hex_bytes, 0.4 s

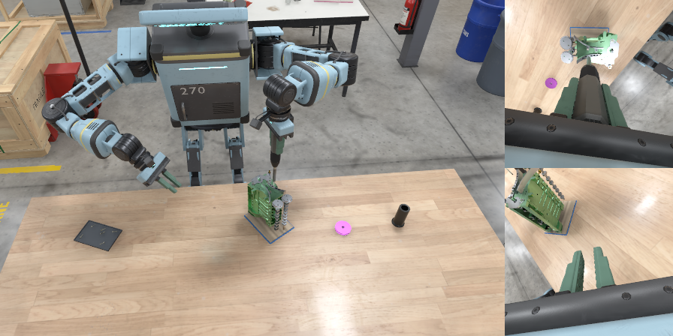R -269 975 849, 70 67 -24, -48 18 -86, 16. L 71 801 864, 0 100 0, -42 0 91, 31. Base. Camera 1191, 0 72 69, 100 0 0

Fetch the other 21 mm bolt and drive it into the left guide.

4CEB07672618662B44DB87F7801833800800800FFF800800800
